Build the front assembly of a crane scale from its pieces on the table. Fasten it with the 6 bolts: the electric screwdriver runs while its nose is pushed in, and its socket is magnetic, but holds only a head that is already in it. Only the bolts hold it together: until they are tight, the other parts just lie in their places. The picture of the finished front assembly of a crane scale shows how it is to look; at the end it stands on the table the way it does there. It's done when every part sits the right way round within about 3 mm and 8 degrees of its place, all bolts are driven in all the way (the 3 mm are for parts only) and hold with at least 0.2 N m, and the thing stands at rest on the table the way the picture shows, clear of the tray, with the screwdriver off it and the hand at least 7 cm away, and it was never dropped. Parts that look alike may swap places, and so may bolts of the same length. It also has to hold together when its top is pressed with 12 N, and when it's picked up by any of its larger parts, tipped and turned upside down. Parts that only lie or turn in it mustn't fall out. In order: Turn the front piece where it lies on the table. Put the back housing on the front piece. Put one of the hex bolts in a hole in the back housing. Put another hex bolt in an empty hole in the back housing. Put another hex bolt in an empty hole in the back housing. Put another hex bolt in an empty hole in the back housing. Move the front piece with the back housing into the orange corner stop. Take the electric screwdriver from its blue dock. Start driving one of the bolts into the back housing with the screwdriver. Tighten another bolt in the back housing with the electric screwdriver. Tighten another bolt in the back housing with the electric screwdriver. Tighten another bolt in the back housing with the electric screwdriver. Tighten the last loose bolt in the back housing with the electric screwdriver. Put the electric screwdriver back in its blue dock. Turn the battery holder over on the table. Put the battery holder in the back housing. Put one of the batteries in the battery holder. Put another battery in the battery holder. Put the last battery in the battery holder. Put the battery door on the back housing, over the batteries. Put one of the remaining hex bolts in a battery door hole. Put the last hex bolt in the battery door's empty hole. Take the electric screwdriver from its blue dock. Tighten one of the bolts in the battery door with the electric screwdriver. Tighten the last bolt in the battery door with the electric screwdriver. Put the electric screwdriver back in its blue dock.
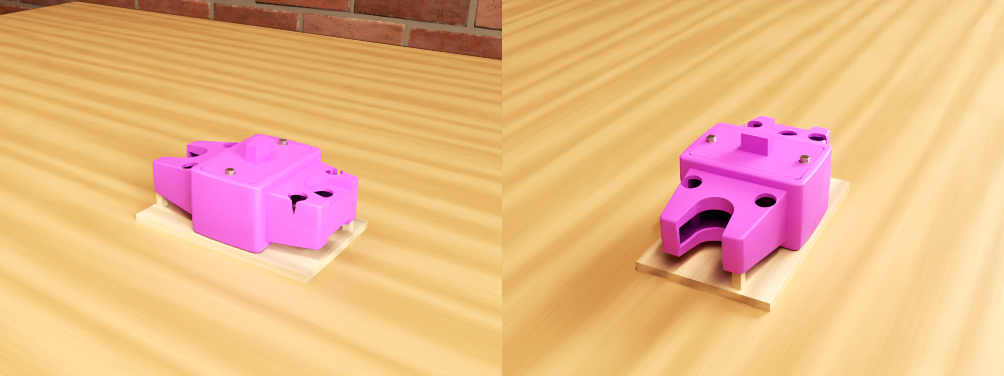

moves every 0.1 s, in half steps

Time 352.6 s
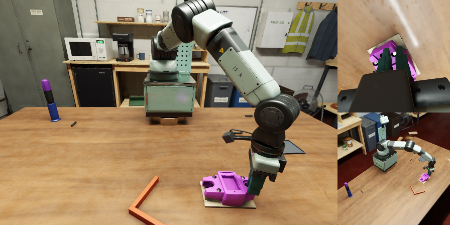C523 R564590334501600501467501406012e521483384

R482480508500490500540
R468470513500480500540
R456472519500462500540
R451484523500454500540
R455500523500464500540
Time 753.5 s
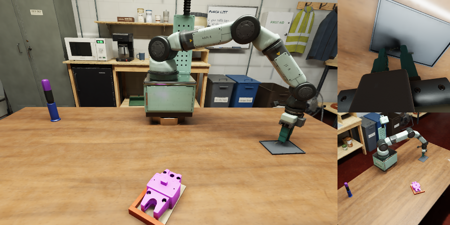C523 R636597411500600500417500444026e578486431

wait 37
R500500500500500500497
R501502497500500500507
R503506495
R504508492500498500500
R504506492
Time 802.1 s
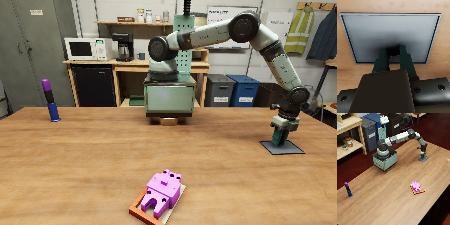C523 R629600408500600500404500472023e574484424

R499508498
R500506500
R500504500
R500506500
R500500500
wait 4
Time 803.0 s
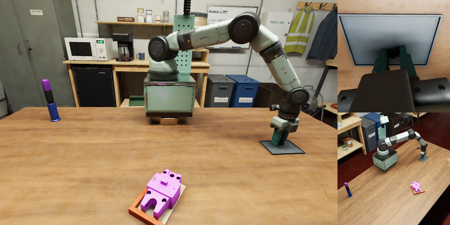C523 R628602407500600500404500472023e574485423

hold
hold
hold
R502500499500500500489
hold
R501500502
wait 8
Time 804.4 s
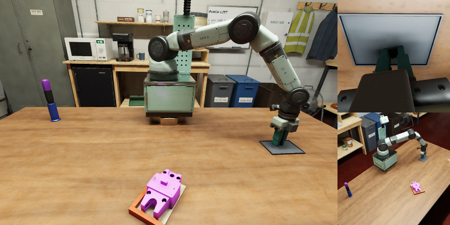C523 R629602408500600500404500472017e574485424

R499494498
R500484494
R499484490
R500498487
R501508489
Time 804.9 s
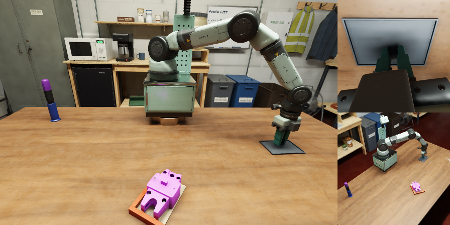C523 R629599406500600500404500472017e573484423

R500508494
hold
hold
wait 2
R500502500
R499506498
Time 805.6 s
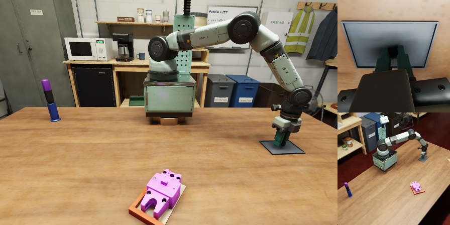C523 R629601405500600500404500472017e573485422

R499506498
R500506500
R500506500
R500506500
R500506500
R500500500
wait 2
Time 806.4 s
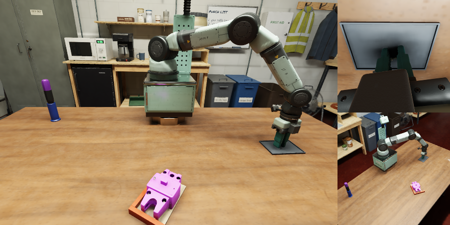C523 R629601405500600500404500472017e573486422

hold
hold
hold
R500500500500500500515
R500500500500500500507
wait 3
R500492500
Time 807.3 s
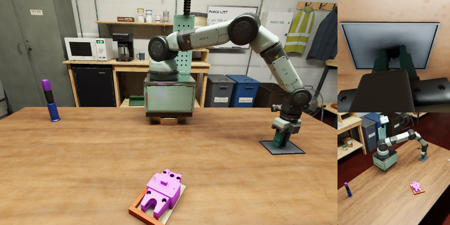C523 R629602405500600500404500472023e573486422

R498484501500502500503
R501484502500524500500
R501492504500552500500
R502496506500566500500
R499498504500570500500
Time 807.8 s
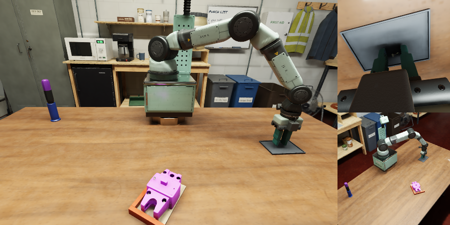C523 R629599405500600500400500496026e574483425

R501498504500572500500
R501498504500572500500
R503496503500572500500
R503498503500570500500
R504498505500570500500
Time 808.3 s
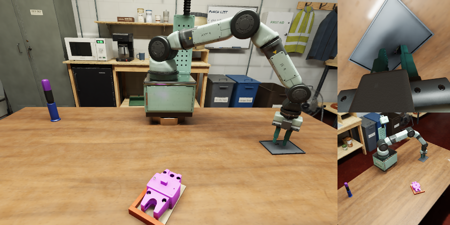C523 R629598406500600501418500558026e577482431

R503498503500572500500
R503498503500570500500
R501498504500568500500
R501500504500548500500
hold
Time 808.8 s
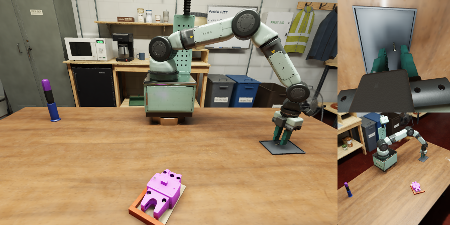C523 R629598407500600501468499595026e580482437

R500500500498504501500
hold
hold
hold
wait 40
R500500500500500500485
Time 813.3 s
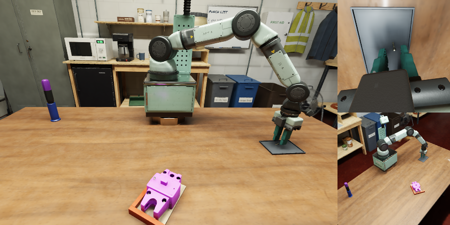C523 R630598407500600500472500596026e580482437

R503502501
R505506503
R508506504
R509506503
R509506503500502500500
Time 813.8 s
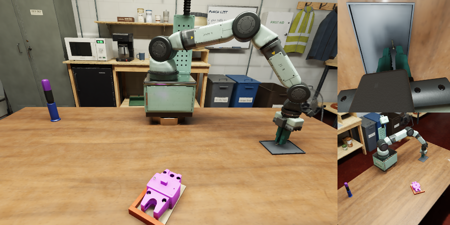C523 R631599408500600500472500596011e581484438

R507508502
R504508501
R499508498
R499506498
R500504500
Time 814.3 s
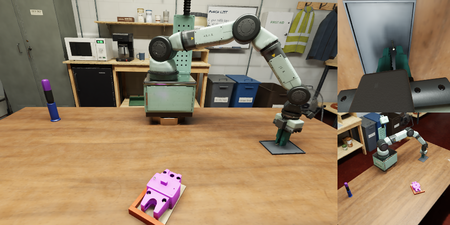C523 R632601408500600500473500596011e581486438

R500504500
R500506500
R500506500
R501506502
R500500500
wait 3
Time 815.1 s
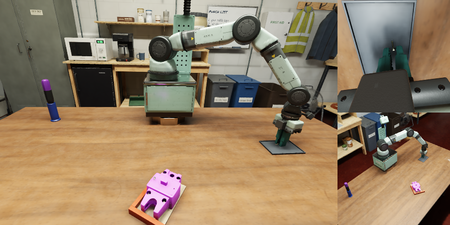C523 R632602408500600500473500596011e581487438

hold
hold
hold
hold
R501500502
R504500505
hold
hold
hold
hold
hold
hold
hold
R500502500
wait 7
R500502500502500499489
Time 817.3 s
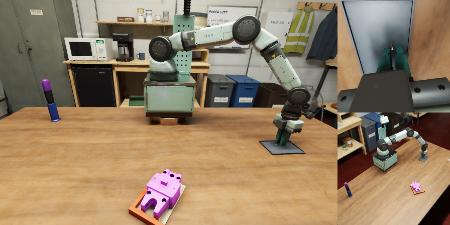C523 R632602409500600500473500596011e582487438

hold
hold
hold
hold
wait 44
R492486496499498498500
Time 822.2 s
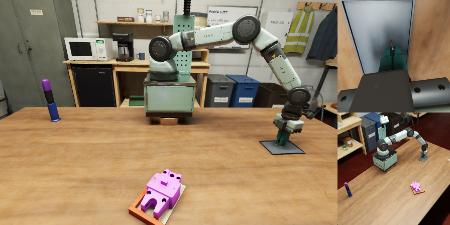C523 R632602408500600501473499596006e581487438

R481462487501492497500
R464446474504478492500
R441446463506458485500
R425456458511444482500
R420462457516436480500
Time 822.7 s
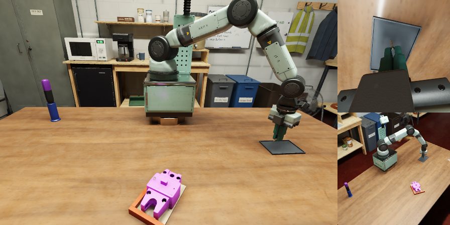C523 R621590401509599506448500585006e569470425

R419470460518432479500
R420478463521430480500
R418482464524428484500
R418482464527428487500
R421482465528430490500
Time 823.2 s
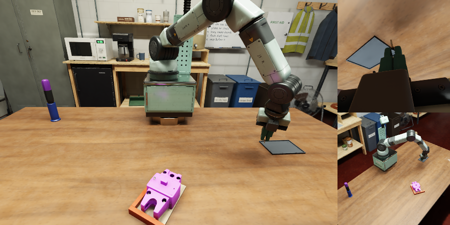C523 R600584391514593533407500537006e543469399

R419482466528430495500
R422486467527430499500
R422488469528430501500
R422490467529428505500
R421488465527430510500
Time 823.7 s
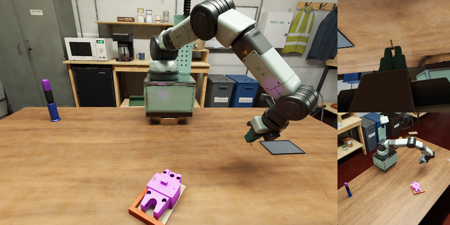C523 R581580383490583555402501480006e536483390

R422488463524430515500
R421490459525428517500
R422492456522428520500
R421494453518428521500e525536506
R420492449515428525500
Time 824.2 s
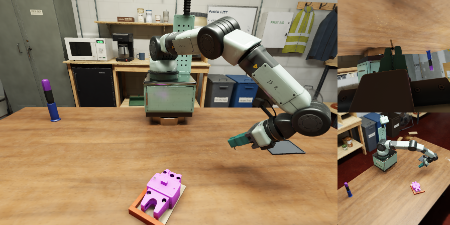C523 R560577372445567550433501426006e542495390

R418492445513428525500
R421492442509428527500
R421492440505428528500
R423492439501428529500
R420494436499426530500
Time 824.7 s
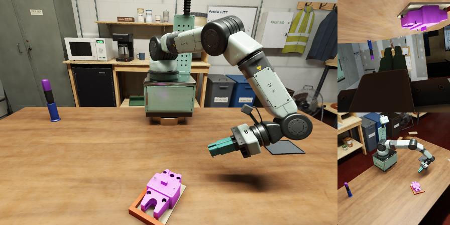C523 R536575356410543503497501400006e545492393

R420498432494428527500e501468508
R421502427492428526500
R422506431489432525500
R427508438488440521500
R437514451490454514500e491510492
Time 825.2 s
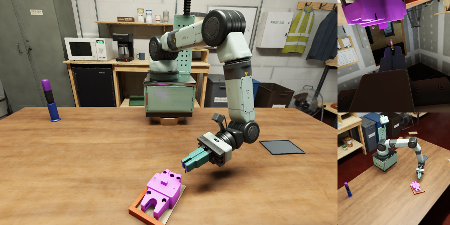C523 R516575340416522451550500414006e545488393

R456524464494468506500
R475528477497482503500
R491524491499492503500
R499516498
R503512501
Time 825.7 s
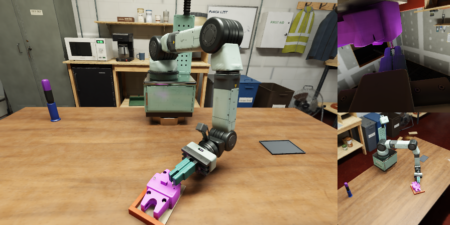C523 R508581333426515434567501426006e544494391

hold
R501504502
hold
hold
hold
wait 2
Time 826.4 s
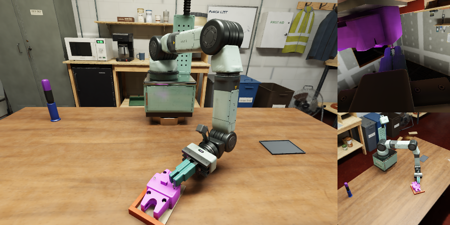C523 R508582333426515434567500426006e544495392

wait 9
R499500498
R501498497
R503498495
R503500495
R501502496
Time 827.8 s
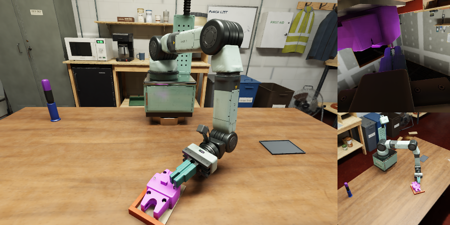C523 R509582332426515434567500426006e544495391

R501504497
R502504499
R503506501
hold
R500500500
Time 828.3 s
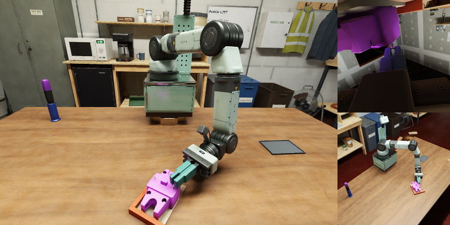C523 R509582332426514434567500425006e544495391

hold
hold
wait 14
R503500501
R503498501
hold
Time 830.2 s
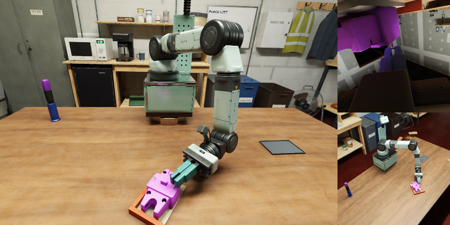C523 R509582332426515434567500426006e544495392

R500498500
R501498502
R501500502
hold
R500504500
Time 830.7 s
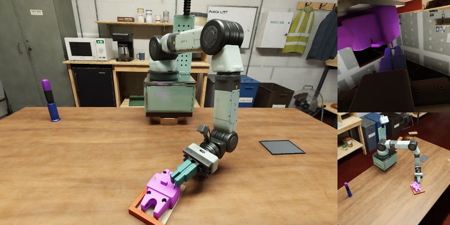C523 R509582332426515434567500426006e544495392

R502504499
R500506500
R500506500
R500500500
hold
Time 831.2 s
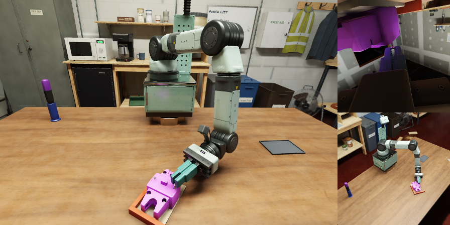C523 R509582332426515434567500426006e545495392

hold
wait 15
R500498500
R500496500
R497498499
hold
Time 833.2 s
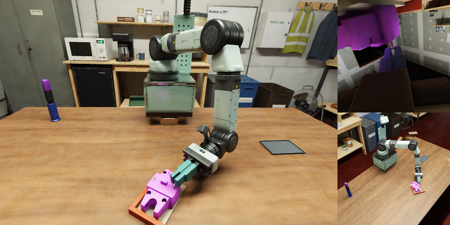C523 R509582332426515434567500426006e544494392

R498502501
hold
R501504502
hold
R500504500
R498506501
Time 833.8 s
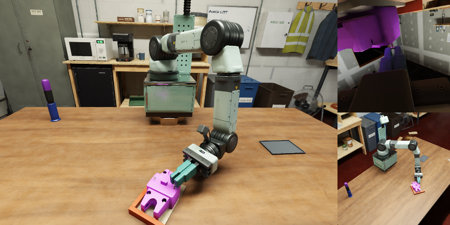C523 R509582332426515434567500426006e545495392

R500500500500500500500
hold
R500500500
hold
hold
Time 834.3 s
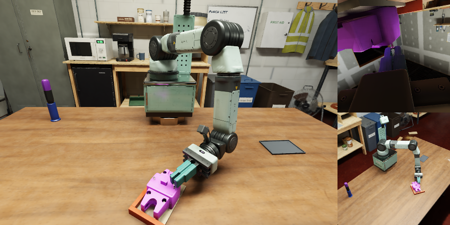C523 R509582332426515434567500426006e545495392

hold
hold
hold
hold
hold
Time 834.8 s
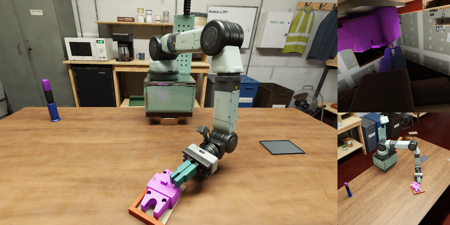C523 R509582332426515434567500426006e545495392

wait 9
R500498500
R500496500
R497498499
hold
R497502499
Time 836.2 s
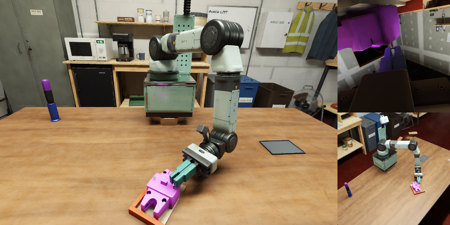C523 R509582332426515434567500426006e544495392

R499504498499500498500
hold
R500504500
R500506500
R500500500500500500500
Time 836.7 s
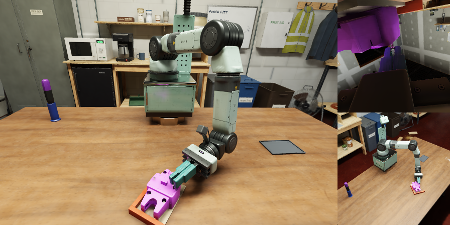C523 R509582332426515434567500426006e544495392

hold
hold
hold
hold
hold
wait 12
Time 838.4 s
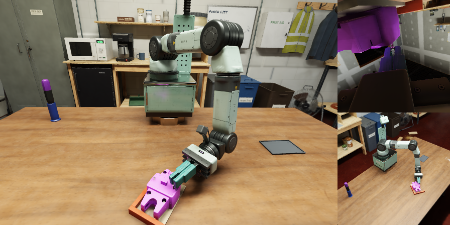C523 R509582332426515434567500426006e544495392

R500500500502500499500
R500498500
R501498502
hold
R503500501
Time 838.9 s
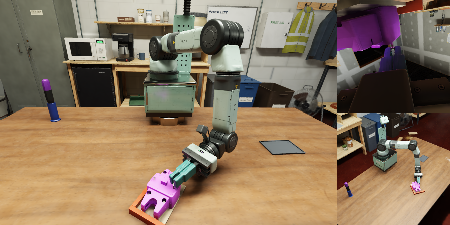C523 R509582332426516434567500426006e544494392

R502502499
R502504499
R500504500
hold
R500504500
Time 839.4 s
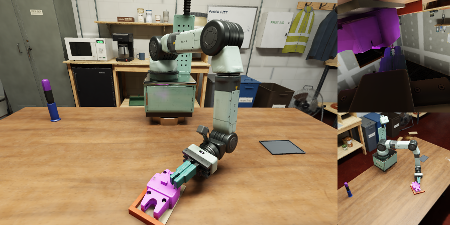C523 R509583332426515434567500426006e544495392

R503506501
R503506501
R501506502
R500506500
hold
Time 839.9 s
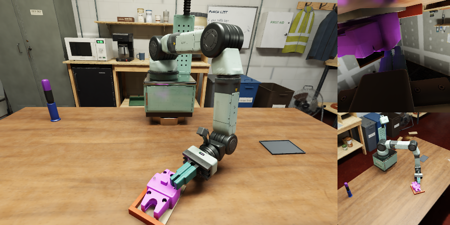C523 R509584332426515434567500426006e545497392

hold
hold
hold
hold
hold
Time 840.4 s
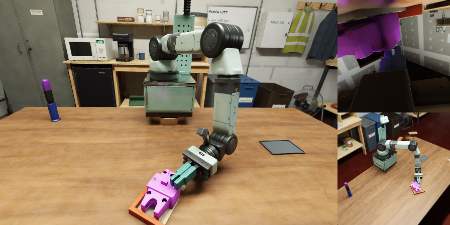C523 R509584332426515434567500426006e545497392

hold
hold
hold
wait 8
R500500500500500500514
R500500500500500500506
